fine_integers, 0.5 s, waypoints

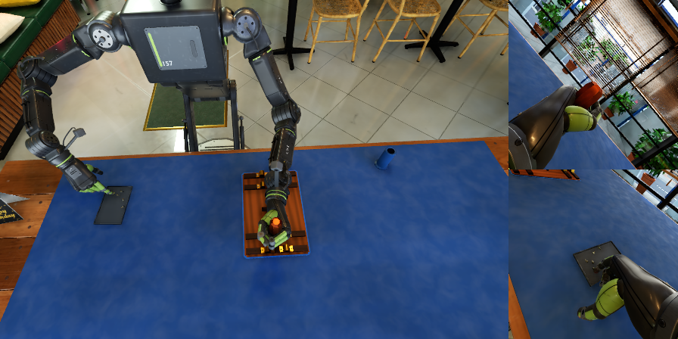R 381 -328 25, -25 13 -96, 83 55 -14, 54, tips 15 0 124, 15 93 125, 6 44 74, -10 40 66, -21 39 60. L 688 223 202, 68 -73 5, -72 -68 -12, 0, tips 35 -64 102, 20 -38 68, 5 -36 68, -9 -32 64, -22 -30 62. Base. Camera 860 225 824, -53 0 -85, 4 100 -2
38092,-32846,2513,-13768,-25039,62,5354,1516,-4,12433,1514,9337,12495,589,4363,7443,-990,4050,6575,-2147,3894,5964,68804,22308,20225,16791,-8492,18491,0,3504,-6401,10227,2002,-3751,6800,543,-3606,6792,-914,-3203,6380,-2166,-3027,6157,0,0,0

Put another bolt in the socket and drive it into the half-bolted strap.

37941,-31757,2723,-13729,-24976,30,4457,1516,596,12133,1514,8237,11495,576,4369,7430,-991,4055,6508,-2137,3874,5940,68823,22287,20267,16798,-8560,18482,0,3457,-6568,10152,2118,-4651,5707,463,-4609,5795,-1022,-4391,5363,-2246,-4033,4670,3,7,0
